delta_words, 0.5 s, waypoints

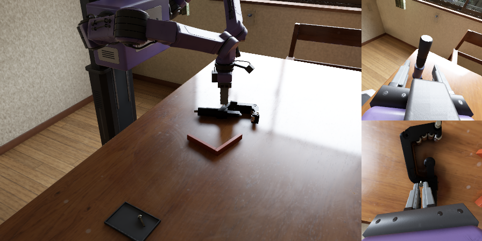R 156 539 1009, 5 100 2, -10 3 -99, 11. L 252 446 1471, 12 40 91, 99 0 -12, 59. Camera 600, -1 53 85, 100 1 0

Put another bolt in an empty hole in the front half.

R left 1 down 10 tipright 3 close 2 L right 0 tipaway 0
